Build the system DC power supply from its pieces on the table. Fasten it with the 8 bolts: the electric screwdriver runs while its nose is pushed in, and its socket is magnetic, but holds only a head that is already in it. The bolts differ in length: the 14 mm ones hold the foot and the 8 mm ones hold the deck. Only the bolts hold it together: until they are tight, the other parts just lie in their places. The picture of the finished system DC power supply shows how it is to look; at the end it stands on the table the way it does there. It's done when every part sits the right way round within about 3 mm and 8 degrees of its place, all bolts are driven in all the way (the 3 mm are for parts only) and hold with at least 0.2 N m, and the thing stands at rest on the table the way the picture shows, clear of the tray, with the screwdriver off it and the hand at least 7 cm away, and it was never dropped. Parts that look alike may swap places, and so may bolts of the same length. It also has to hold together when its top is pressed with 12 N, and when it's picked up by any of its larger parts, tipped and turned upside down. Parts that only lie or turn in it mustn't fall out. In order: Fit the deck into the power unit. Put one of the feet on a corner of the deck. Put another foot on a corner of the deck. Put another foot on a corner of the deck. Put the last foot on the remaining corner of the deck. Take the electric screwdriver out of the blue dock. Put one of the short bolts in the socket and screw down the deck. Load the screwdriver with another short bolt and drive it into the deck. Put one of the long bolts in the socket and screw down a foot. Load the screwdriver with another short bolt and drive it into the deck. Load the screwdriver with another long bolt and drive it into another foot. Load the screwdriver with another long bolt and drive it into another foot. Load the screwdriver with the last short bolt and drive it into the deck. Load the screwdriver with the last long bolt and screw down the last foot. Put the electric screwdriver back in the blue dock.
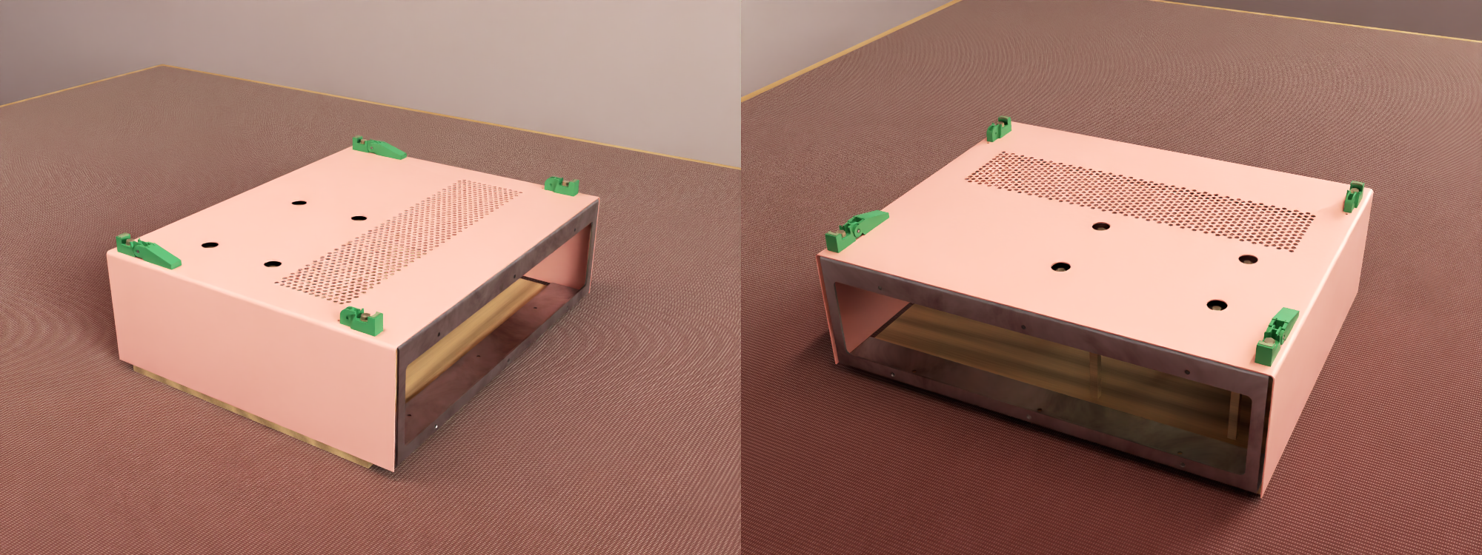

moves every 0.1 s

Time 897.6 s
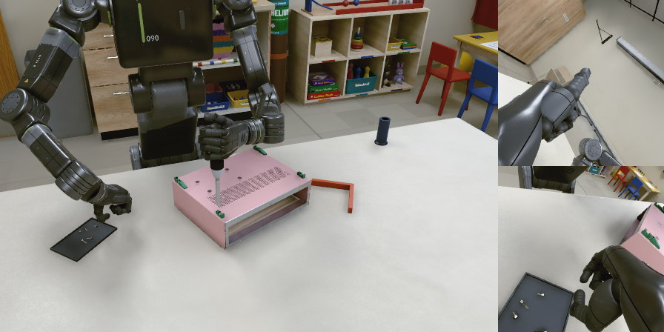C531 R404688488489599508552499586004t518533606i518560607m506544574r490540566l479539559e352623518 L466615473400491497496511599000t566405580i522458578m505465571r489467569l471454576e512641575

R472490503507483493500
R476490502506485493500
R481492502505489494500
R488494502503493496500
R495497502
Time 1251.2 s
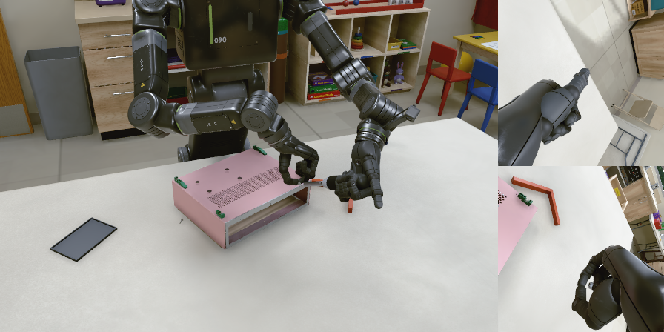C531 R528652472505596471590509543000t518540606i520552608m506545563r490543556l478541551e439620506 L543624426418506442463419544000t565405580i522462573m505469565r489470565l471455576e572611545

hold
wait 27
R500499502
R502499503
R504500503499500500500
R505500503
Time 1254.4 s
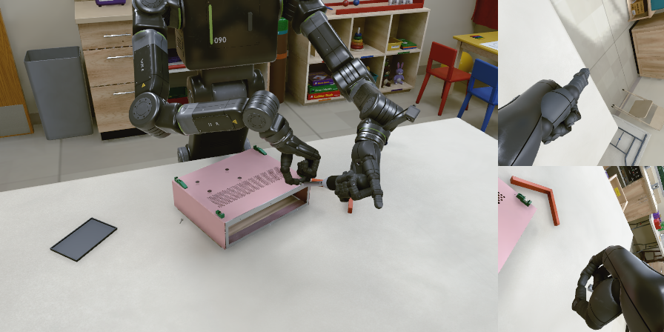C531 R530652473505595470590509543000t518540606i520552608m506545563r490543556l478541551e440620506 L543624426418506442463419544000t565405580i522462573m505469565r489470565l471455576e572611545

R504500503
R503500503
R503499502
R502497501
R501497500
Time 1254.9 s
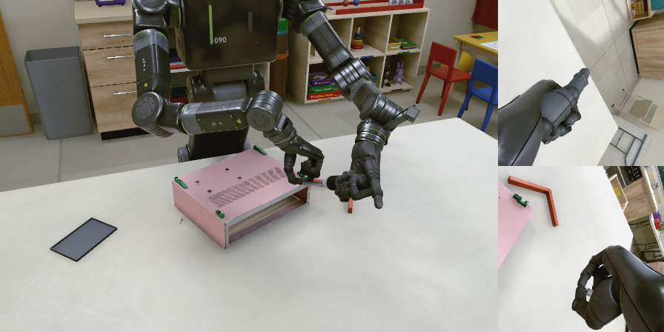C531 R531652473504595470590509543000t518540606i520552608m506545563r490543556l478541551e441620506 L543624426418506442463419544000t565405580i522462573m505469565r489470565l471455576e572611545

hold
hold
R499498501
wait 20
R500499500
hold
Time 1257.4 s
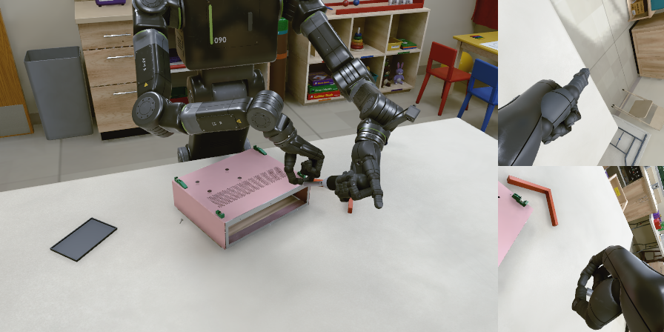C531 R532652473504595470590509543000t518540606i520552608m506545563r490543556l478541551e442620506 L543624426418506442463419544000t565405580i522462573m505469565r489470565l471455576e572611545

R500499499
R500499499
R501498499
R501497501
R500496501499500499500
